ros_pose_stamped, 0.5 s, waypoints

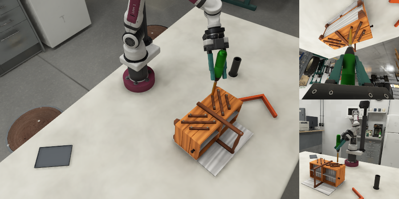R 424 6 288, 49 -46 -74, 68 74 0, 32. Camera 645 -603 921, -44 45 -78, 77 64 -6
pose: {position: {x: 0.4237, y: 0.0057, z: 0.2881}, orientation: {x: 0.339, y: 0.869, z: -0.132, w: 0.336}}
gripper: {position: 0.0325}

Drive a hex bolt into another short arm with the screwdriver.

pose: {position: {x: 0.4401, y: 0.0175, z: 0.3016}, orientation: {x: 0.318, y: 0.876, z: -0.122, w: 0.341}}
gripper: {position: 0.0014}
